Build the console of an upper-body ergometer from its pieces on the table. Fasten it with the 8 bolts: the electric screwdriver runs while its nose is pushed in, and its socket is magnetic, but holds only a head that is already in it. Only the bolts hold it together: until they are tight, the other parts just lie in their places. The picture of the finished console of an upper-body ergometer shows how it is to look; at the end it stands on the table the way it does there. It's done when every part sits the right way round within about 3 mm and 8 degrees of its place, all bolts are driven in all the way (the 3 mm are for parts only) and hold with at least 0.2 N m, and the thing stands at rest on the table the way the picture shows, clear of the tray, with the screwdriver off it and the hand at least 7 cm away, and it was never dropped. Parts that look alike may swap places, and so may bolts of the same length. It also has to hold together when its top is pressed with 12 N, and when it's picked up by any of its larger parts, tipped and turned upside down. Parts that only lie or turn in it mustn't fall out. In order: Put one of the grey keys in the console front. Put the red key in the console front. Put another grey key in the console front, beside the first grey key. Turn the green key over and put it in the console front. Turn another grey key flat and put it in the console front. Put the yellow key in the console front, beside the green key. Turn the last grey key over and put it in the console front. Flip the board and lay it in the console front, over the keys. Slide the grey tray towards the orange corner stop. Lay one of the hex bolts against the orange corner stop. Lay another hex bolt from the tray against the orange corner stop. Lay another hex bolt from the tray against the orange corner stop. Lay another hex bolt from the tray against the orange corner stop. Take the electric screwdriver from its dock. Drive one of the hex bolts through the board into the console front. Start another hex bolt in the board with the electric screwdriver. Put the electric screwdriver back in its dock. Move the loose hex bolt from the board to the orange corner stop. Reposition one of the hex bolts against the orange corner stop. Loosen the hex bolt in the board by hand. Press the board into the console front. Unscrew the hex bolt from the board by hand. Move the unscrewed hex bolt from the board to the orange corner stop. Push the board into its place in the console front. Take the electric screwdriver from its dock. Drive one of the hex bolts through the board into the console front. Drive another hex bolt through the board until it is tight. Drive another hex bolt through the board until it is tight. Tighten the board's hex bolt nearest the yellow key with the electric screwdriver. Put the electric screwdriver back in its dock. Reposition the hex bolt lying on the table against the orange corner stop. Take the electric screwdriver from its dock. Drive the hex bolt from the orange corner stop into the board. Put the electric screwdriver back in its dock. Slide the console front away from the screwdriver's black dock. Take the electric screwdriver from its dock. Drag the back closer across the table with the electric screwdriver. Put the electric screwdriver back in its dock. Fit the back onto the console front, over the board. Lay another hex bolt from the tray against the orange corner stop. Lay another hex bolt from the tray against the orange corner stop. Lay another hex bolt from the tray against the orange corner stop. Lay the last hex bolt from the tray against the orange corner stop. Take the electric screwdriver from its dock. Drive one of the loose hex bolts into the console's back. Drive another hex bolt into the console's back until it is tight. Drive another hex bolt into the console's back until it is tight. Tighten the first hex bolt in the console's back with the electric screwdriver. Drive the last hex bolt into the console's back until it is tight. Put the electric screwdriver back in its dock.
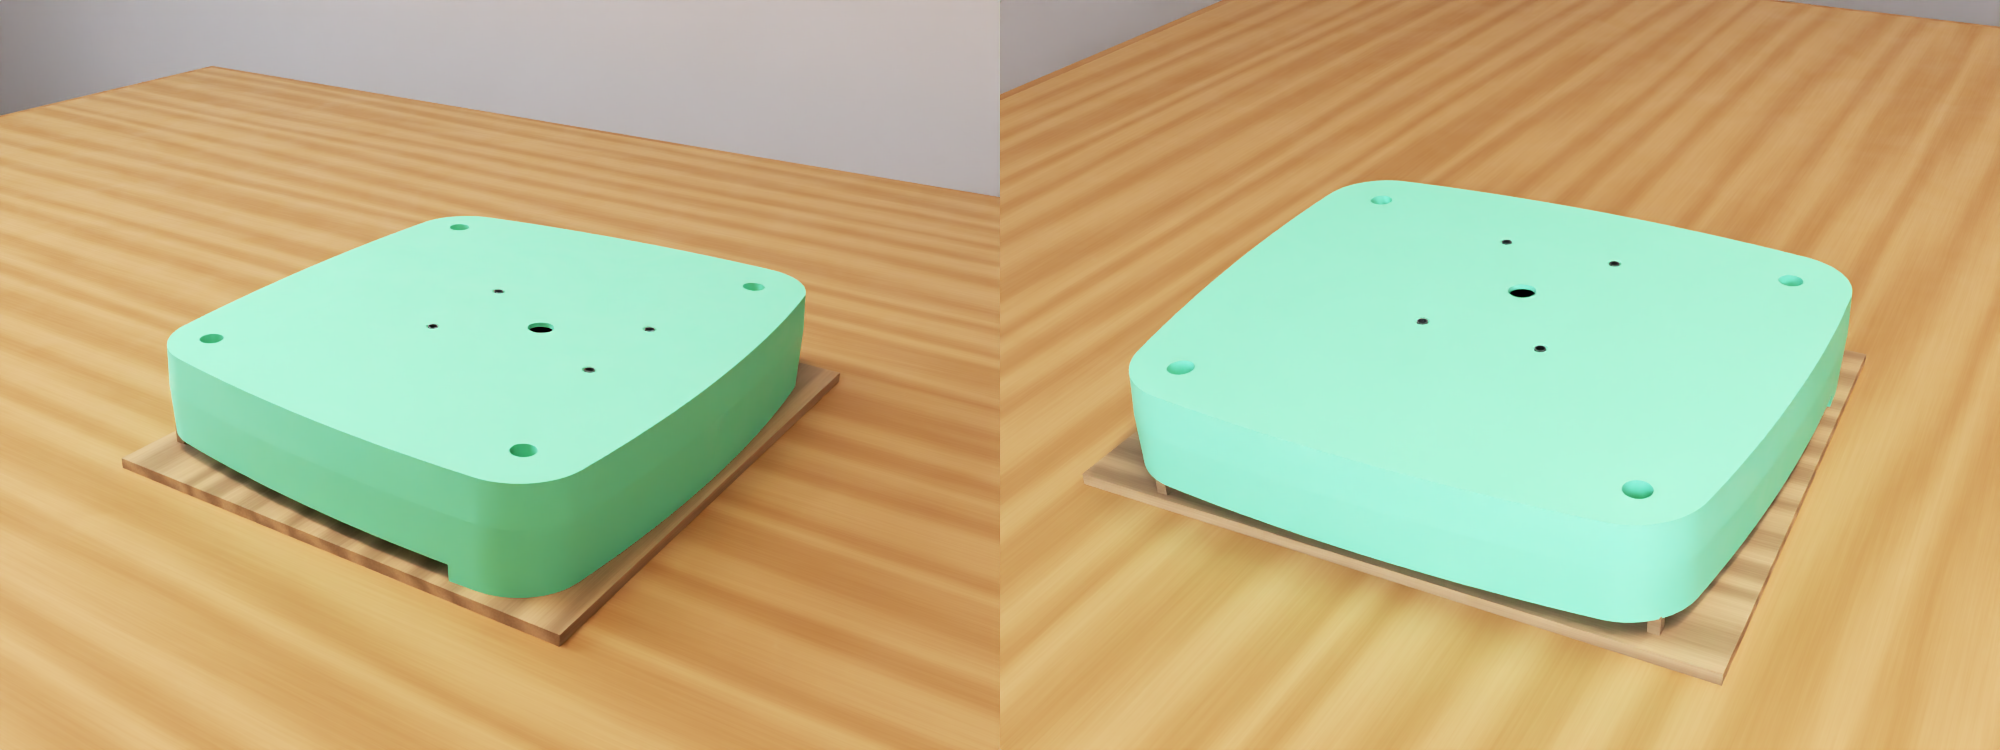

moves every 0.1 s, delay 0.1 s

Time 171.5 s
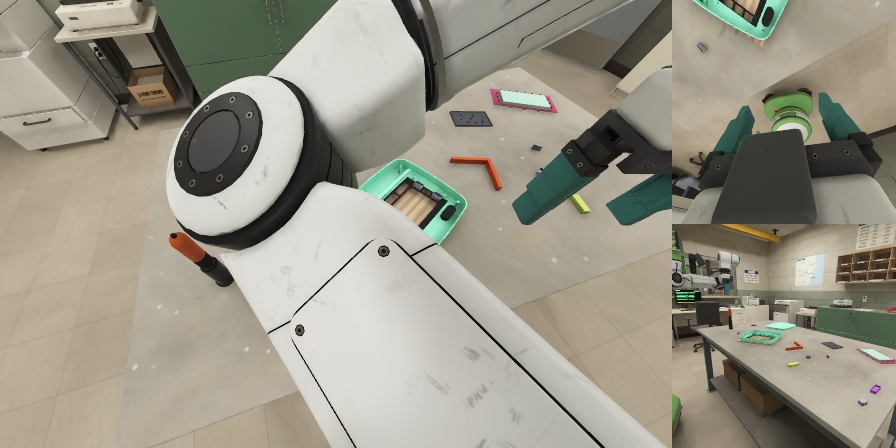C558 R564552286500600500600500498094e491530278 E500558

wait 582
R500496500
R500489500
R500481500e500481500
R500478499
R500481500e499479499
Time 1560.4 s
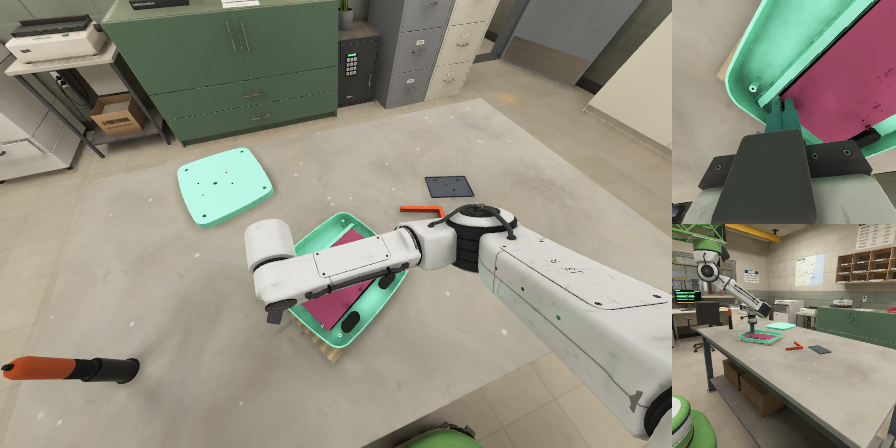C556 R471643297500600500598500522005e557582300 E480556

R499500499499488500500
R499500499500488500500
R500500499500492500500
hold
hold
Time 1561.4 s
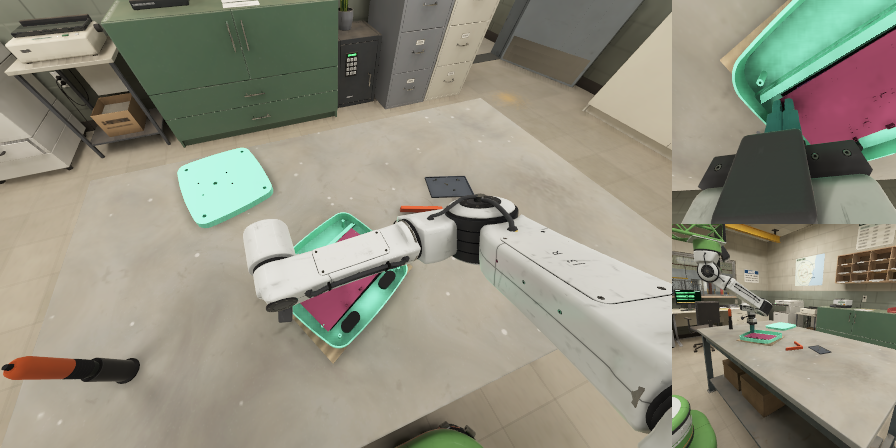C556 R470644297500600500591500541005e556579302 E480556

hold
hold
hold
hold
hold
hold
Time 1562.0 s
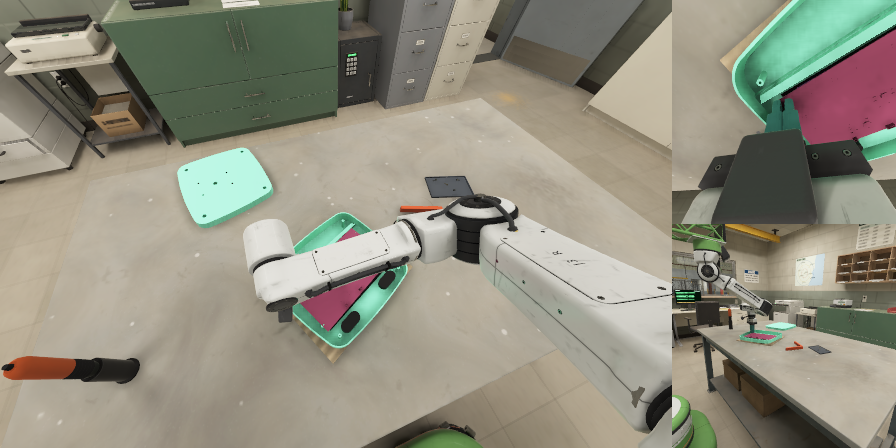C556 R470644297500600500591500541005e556580302 E480556

hold
hold
hold
hold
hold
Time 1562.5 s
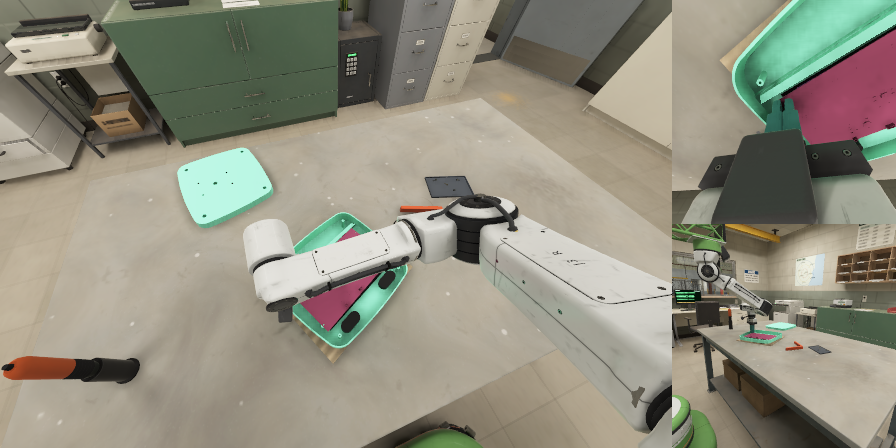C556 R470644297500600500591500541005e556580302 E480556

hold
hold
hold
hold
hold
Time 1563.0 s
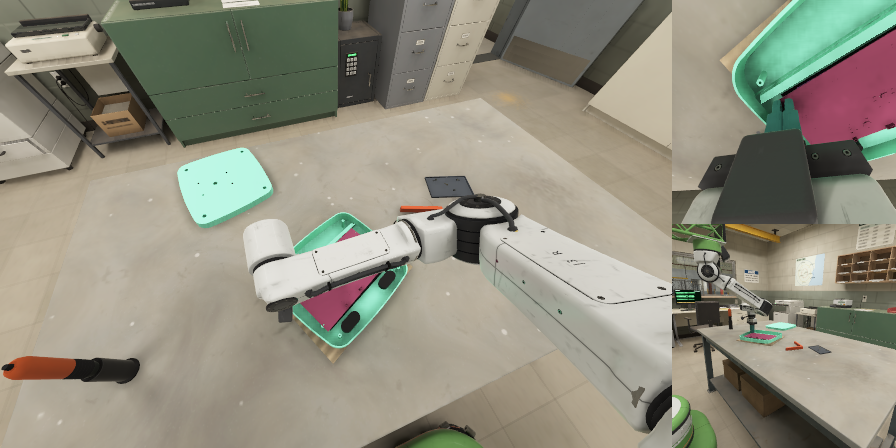C556 R470644297500600500591500541005e556580302 E480556

hold
hold
hold
hold
hold
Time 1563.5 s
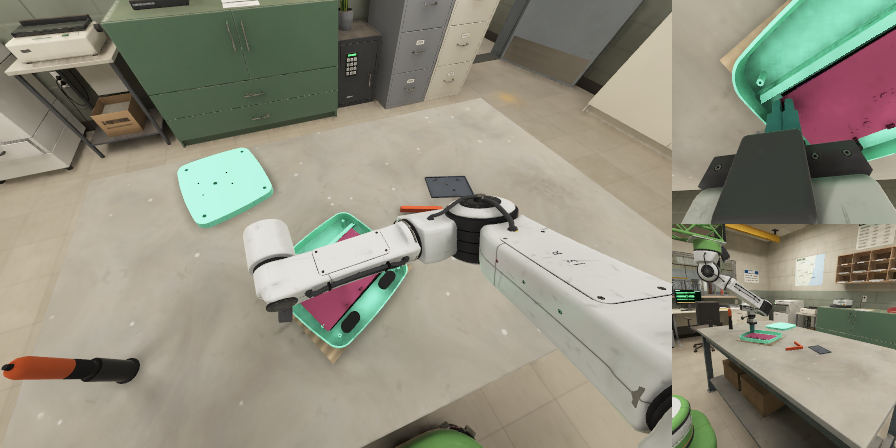C556 R470644297500600500591500541005e556580302 E480556

hold
hold
hold
hold
hold
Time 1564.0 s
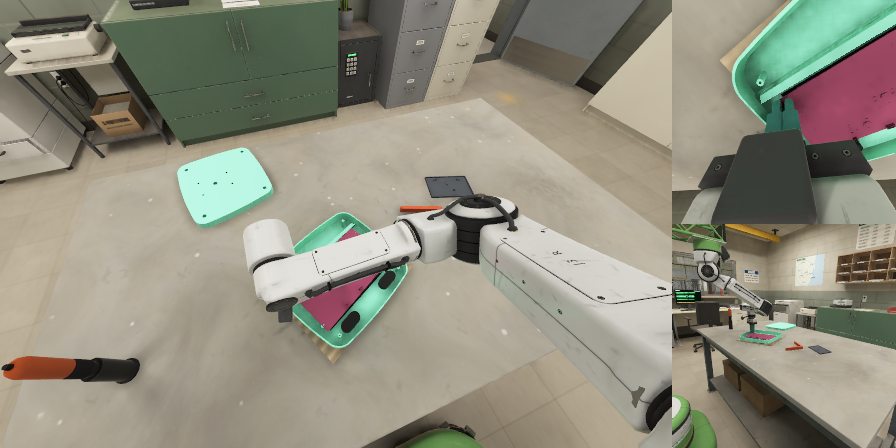C556 R470644297500600500591500541005e556580302 E480556

hold
hold
hold
hold
hold
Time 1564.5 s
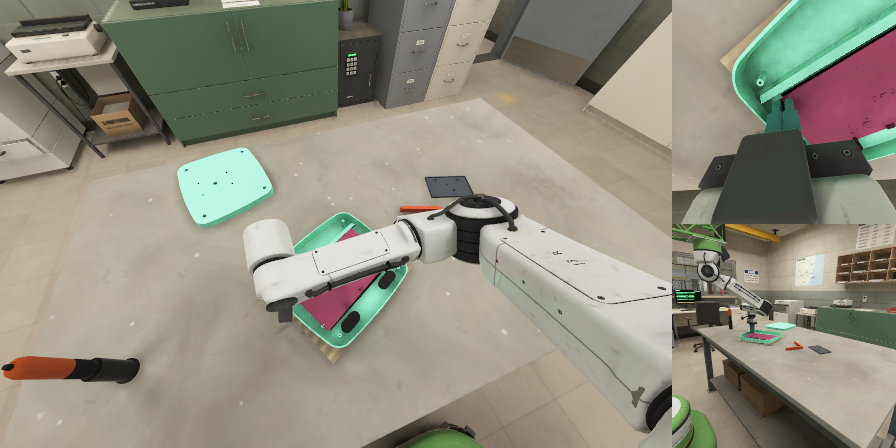C556 R470644297500600500591500541005e556579302 E480556

hold
hold
hold
hold
hold
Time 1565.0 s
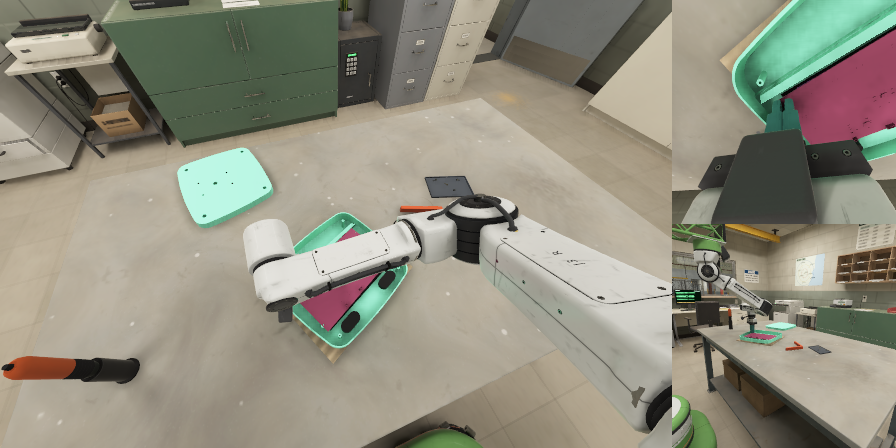C556 R470644297500600500591500541005e556580302 E480556

hold
hold
hold
hold
hold
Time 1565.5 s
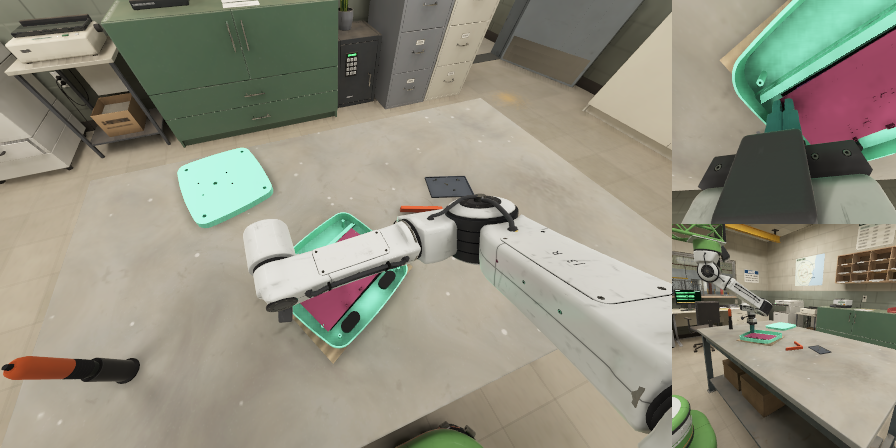C556 R470644297500600500591500541005e556580302 E480556

hold
hold
hold
hold
hold
hold
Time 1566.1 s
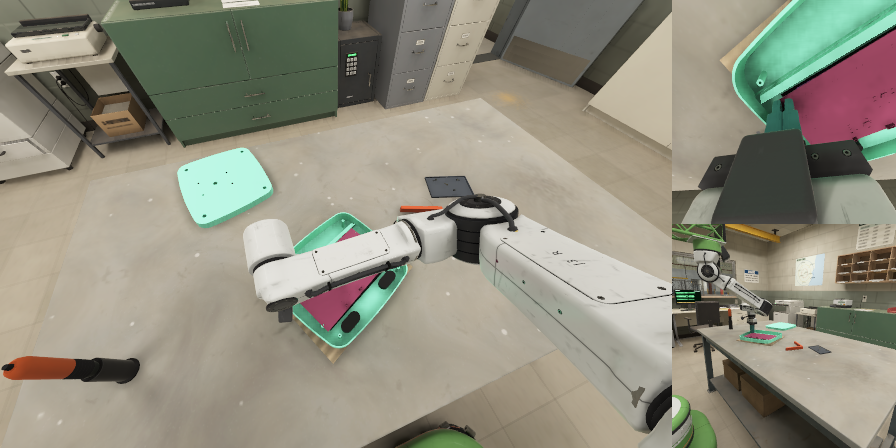C556 R470644297500600500591500541005e556580302 E480556

hold
hold
hold
R500500499500500500515
R500500499500500500506
hold
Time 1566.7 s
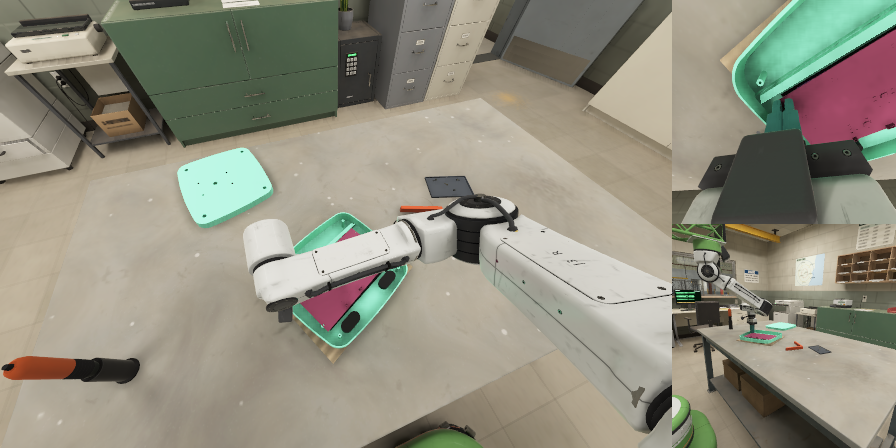C556 R470644297500600500591500541005e556580302 E480556

hold
hold
R500499501
hold
hold
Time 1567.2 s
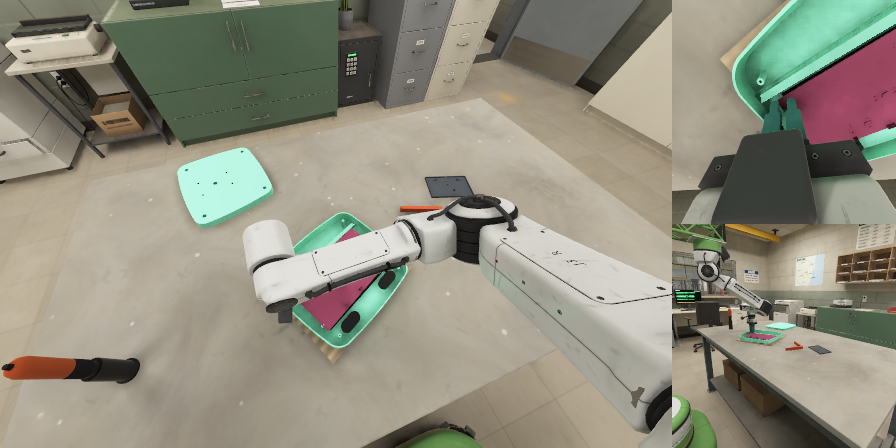C556 R470643297500600500591500541011e556580302 E480556

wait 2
R500500500
hold
R500500499
R501500497
R501500496
R501500498
hold
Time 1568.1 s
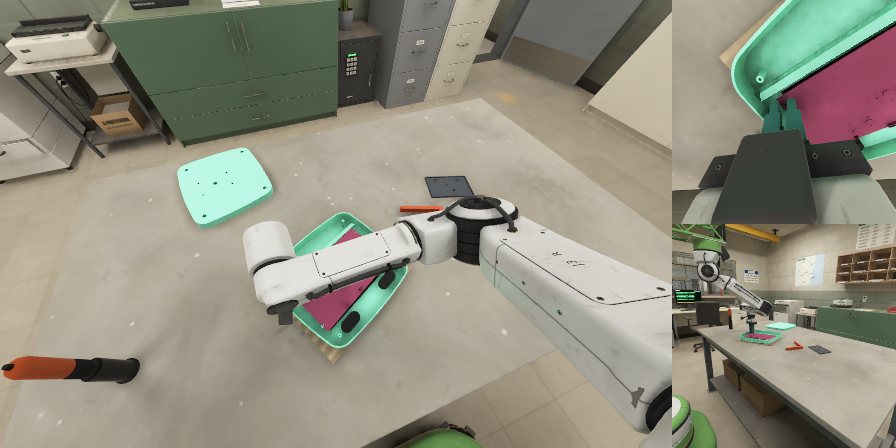C556 R471644296500600500591500541011e556580302 E480556

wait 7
R500499500500500500497
hold
hold
hold
hold
R500500499500500500497
hold
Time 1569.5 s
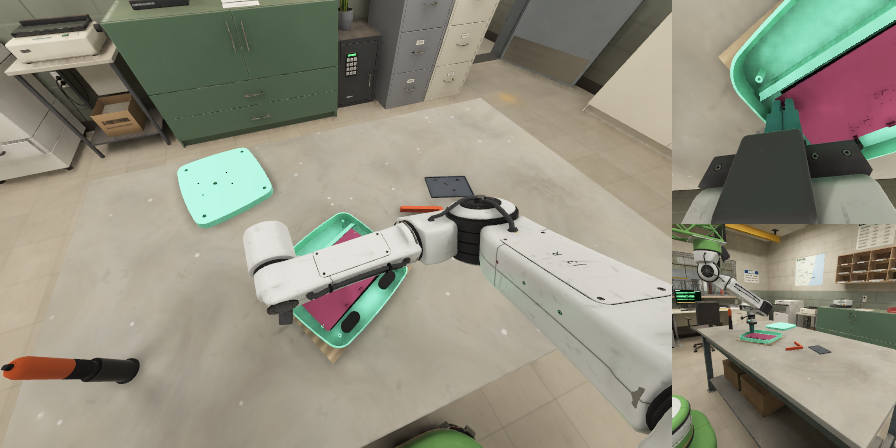C556 R471644296500600500591500541005e556580302 E480556

hold
R500500499500500500505
hold
R500500500
hold
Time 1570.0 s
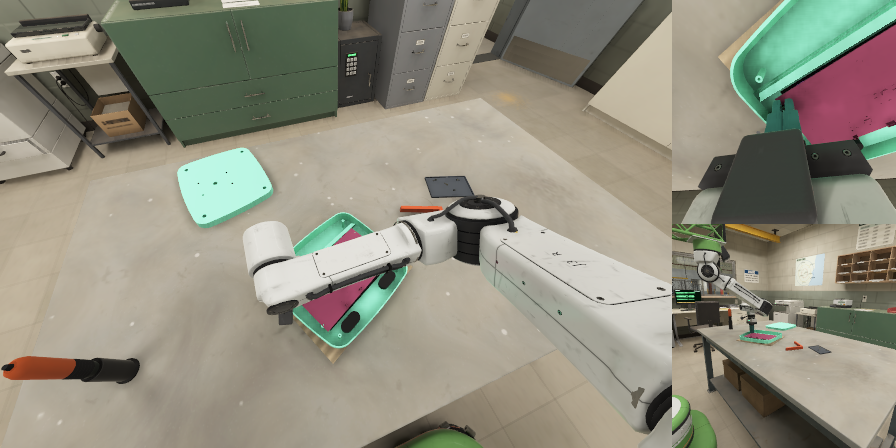C556 R471644296500600500591500541005e556580302 E480556

hold
hold
hold
hold
hold
hold
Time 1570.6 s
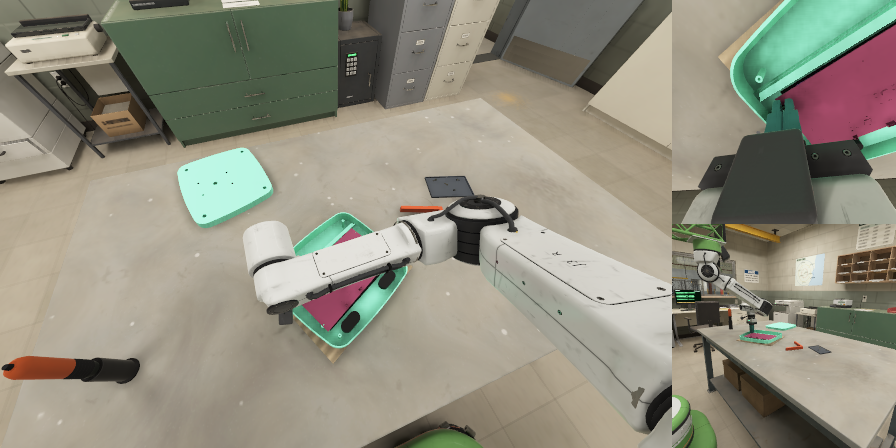C556 R471644296500600500591500541005e556580302 E480556

hold
hold
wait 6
R500500500500498501500
R500500500500492501500
R500500500500487500500
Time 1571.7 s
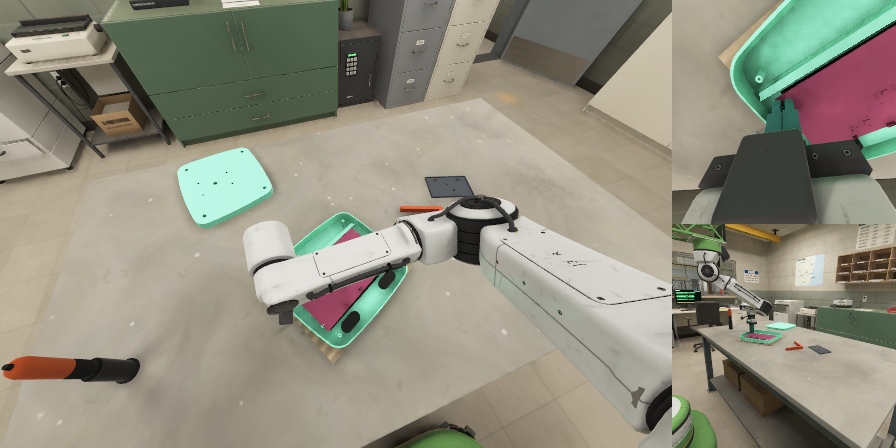C556 R471644296500600500590500543005e557579302 E480556

R500500500500484500500
R500500500500484500500
R500500500500484500500
R500500500500484500500
R500500500500484500500
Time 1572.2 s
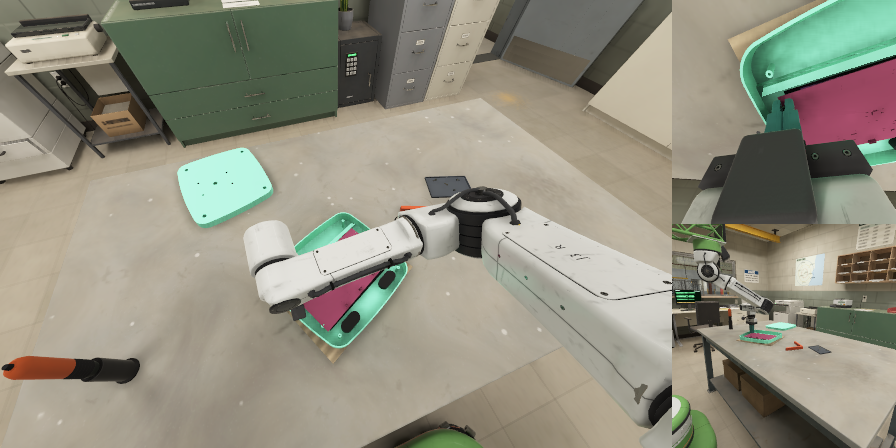C556 R471644296500600500575500566005e556576305 E480556

R500500500500484500500
R500500500500484500500
R500500500500484500500
R500500500500484500500
R500500500500484500500
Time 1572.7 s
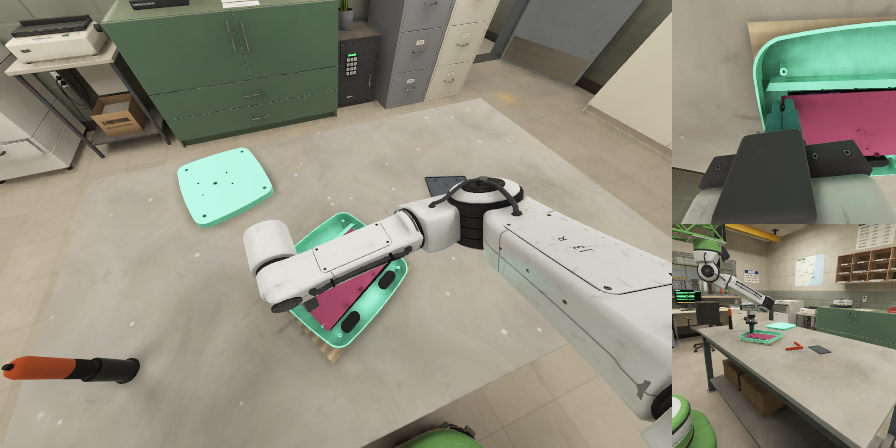C556 R471644296500600500553501585005e555572307 E480556

R500500500500484500500
R500500500500484500500
R500500500500484500500
R500499500500484500500
R500499500500484500500
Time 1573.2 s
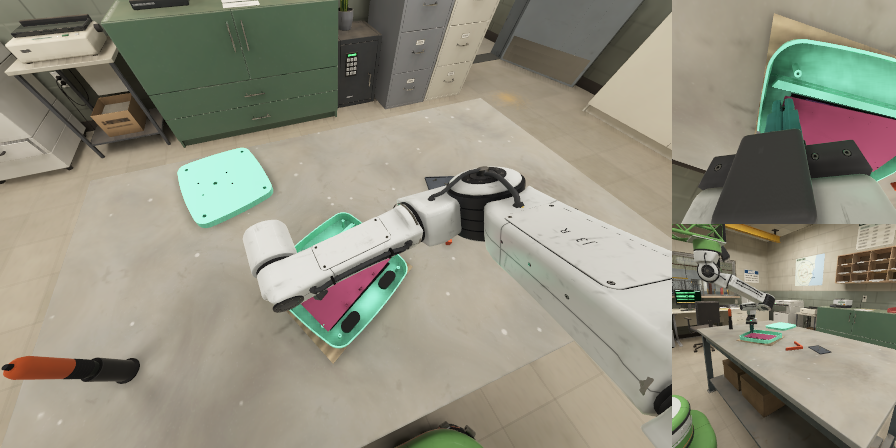C556 R471644296500600499526501597005e555569308 E480556

R500499500501486500500
hold
R500499500500498500500
hold
hold
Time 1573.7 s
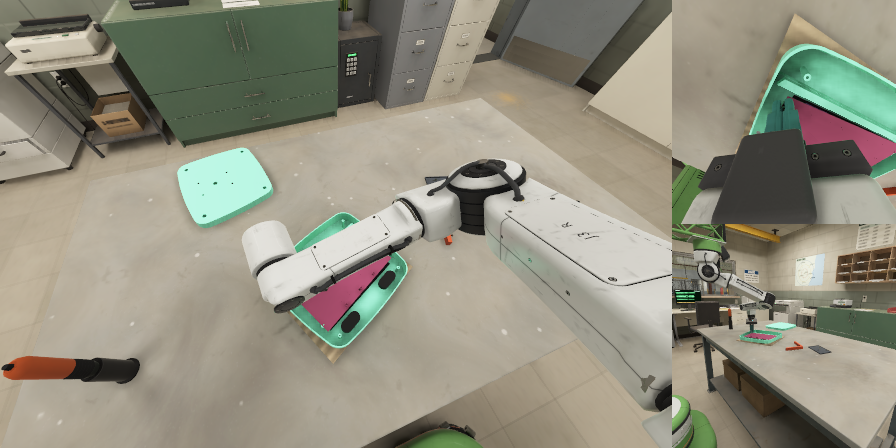C556 R471643296500600500510500599005e554567309 E480556

R500499500500498500500
R500499500500485500500
R500500500500470500500
R500500500500462500500
R500500500500460500500
